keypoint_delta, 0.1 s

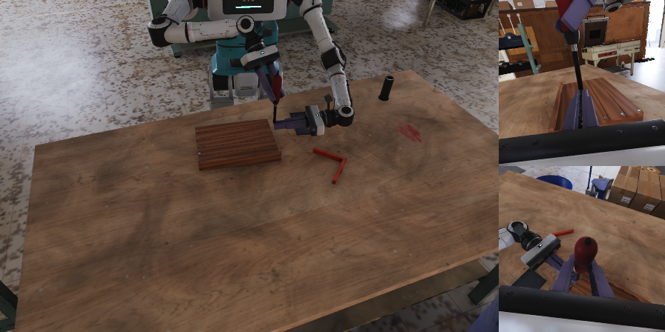R 98 695 1051, 41 70 -59, -82 1 -57, 29. L 107 828 1056, -99 11 -8, -8 0 100, 3. Base. Camera 1693, 0 70 71, 100 0 0

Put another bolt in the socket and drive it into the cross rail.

R500498500477500483523500516 L499499500500498504501498495 B500500500
